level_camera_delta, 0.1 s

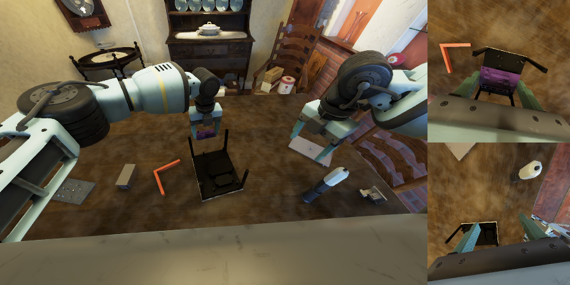R 279 334 270, 0 100 0, 44 0 -90, 85. L -33 417 400, -3 100 -1, 96 3 28, 79. Base. Camera 625, 0 77 64, 100 0 0

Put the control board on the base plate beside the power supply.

R499500500 L499500500500500500494 B500476500
